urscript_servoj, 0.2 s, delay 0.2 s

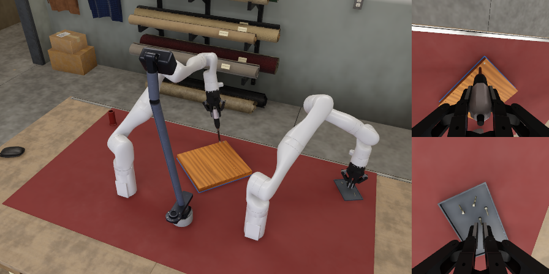R joints -22 56 37 76 -36 59 69, 503 -709 801, 0 0 -100, 6 -100 0, 8. L joints 29 47 24 58 -32 84 -9, 599 65 967, -13 -23 -96, 7 -97 22, 29. Camera -997 -499 2074, 74 29 -60, 37 -93 1
servoj([-0.3869, 0.9860, 0.6434, 1.3312, -0.6281, 1.0279, 1.1975]) # right
rq_move(231) # right
servoj([0.5031, 0.8191, 0.4163, 1.0134, -0.5536, 1.4593, -0.1603]) # left
rq_move(170) # left

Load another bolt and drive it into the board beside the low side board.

rq_move(228) # right
servoj([0.6200, 0.7918, 0.4627, 1.0434, -0.4723, 1.4089, -0.2441]) # left
rq_move(211) # left
